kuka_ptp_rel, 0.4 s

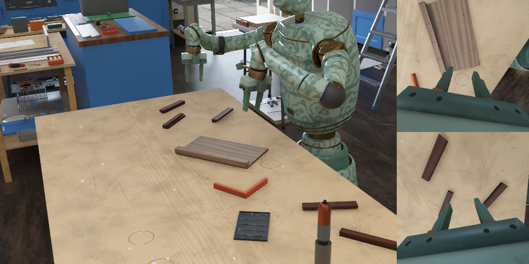R joints 78 54 -48 111 135 -139 19, 507 -285 929, 8 6 -99, -99 12 -7, 52. L joints 81 59 -48 122 137 -131 28, 465 261 956, 13 -13 -98, -97 -21 -10, 44. Torso joints 214. Base. Camera 1202 1908 1598, -28 -88 -38, -94 33 -6

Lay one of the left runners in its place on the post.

R: PTP_REL {A1 1.80, A2 -12.74, A3 -6.76, A4 -18.98, A5 -12.17, A6 3.82, A7 12.76}
L: PTP_REL {A1 -0.44, A2 -0.33, A3 0.32, A4 5.43, A5 -7.27, A6 11.72, A7 23.20}
SET_torso({t1 -1.5})
